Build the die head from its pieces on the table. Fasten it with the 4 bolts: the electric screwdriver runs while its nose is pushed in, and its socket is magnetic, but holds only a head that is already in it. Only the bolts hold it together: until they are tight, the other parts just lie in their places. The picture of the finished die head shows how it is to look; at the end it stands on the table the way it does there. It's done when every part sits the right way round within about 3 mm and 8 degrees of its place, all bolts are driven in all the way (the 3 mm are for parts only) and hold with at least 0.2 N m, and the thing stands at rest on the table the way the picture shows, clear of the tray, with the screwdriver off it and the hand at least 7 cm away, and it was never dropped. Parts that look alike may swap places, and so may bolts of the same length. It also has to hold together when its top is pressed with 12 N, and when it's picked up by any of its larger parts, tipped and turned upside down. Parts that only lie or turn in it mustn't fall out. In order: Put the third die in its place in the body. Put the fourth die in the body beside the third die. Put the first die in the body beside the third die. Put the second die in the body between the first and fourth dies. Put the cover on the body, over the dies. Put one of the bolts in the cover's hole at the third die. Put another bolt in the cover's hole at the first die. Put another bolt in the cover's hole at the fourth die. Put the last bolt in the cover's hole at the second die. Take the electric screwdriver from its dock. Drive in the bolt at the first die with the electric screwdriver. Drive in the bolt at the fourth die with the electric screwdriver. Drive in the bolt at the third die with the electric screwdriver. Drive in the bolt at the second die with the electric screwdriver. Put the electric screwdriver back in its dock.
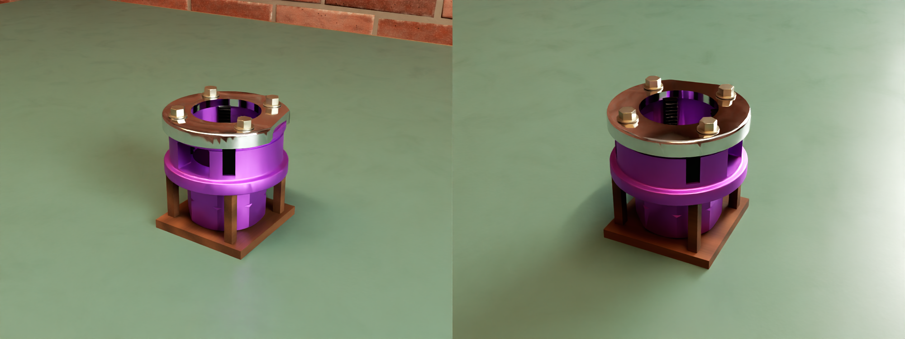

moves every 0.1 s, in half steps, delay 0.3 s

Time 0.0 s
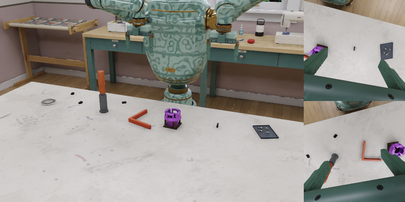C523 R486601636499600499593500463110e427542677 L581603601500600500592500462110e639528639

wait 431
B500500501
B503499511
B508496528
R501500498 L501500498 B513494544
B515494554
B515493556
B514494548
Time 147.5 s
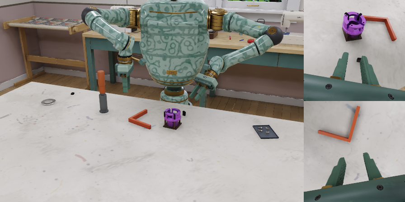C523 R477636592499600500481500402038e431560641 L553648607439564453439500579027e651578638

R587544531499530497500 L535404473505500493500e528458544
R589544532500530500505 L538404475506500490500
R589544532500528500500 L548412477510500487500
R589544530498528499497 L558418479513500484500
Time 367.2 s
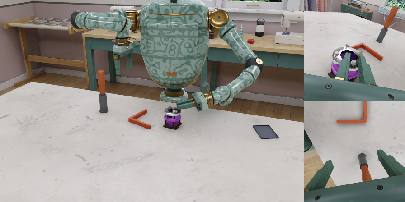C523 R468619616498600501457500410096e410564659 L530654587402519490490499599019e632623643

hold
hold
hold
hold
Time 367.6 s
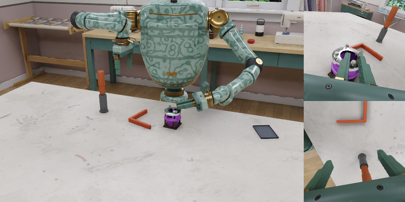C523 R468619616498600501457500410096e410564659 L530653587402519490490499599019e632623642

hold
hold
hold
hold
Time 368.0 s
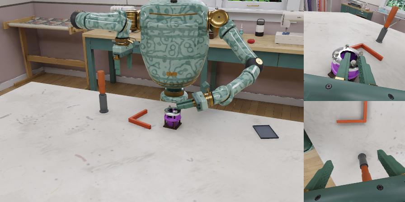C523 R468619616498600501457500410096e410564659 L530653587402519490490499599019e632623642

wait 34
R497498503500500500491 L502496501
R482496506 L507486503
R465494512500498500471 L512480503500500500535
R447490517500496500500 L513488499
R431488521500496500464 L512504496498500499540
R420490526501496498500 L511530494499500497540
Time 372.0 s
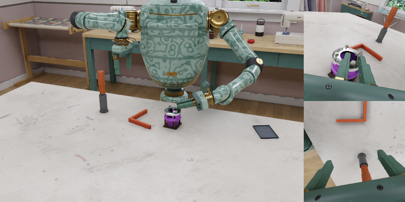C523 R466619616498600501457500410096e409564660 L531652587402519490490499599019e633623643

R420490526501494498500 L508546490499500497540
R427494524 L506542492498500499514
R440500519499496502500 L504528495498500499500
R460506514
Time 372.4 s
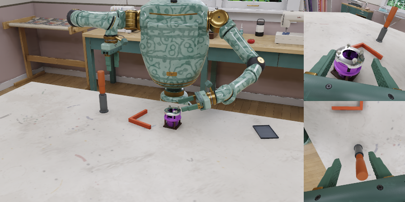C523 R450617621499600501460501408060e400564676 L534655586403521490490500599104e633624643

R479508509
R491506505
hold
L500500500
